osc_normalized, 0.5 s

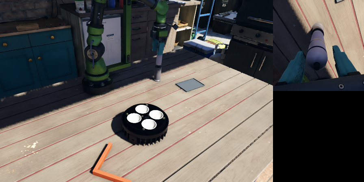R 117 323 190, 0 0 -100, 96 -26 0, 58. Camera 861 -393 590, -66 51 -55, 59 80 4

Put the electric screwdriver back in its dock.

[-0.113, -0.389, 0.262, 0.000, 0.000, 0.000, -0.24]
